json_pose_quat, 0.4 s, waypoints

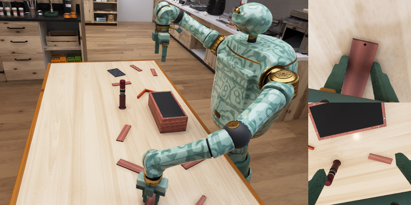R 425 -213 1174, 0 0 -100, 0 100 0, 110. L 587 324 775, -1 0 -100, -85 53 1, 37. Base. Camera 790 891 1575, -26 -82 -51, -96 26 7
{"right": {"position": [0.425, -0.213, 1.174], "rotation": [0.001, 0.001, 1.000, 0.000], "gripper": 0.110}, "left": {"position": [0.587, 0.324, 0.775], "rotation": [0.002, 0.484, -0.875, -0.002], "gripper": 0.037}, "base": [0.000, 0.000, 0.000]}

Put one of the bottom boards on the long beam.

{"left": {"position": [0.587, 0.325, 0.831], "rotation": [0.001, 0.484, -0.875, -0.001], "gripper": 0.034}}
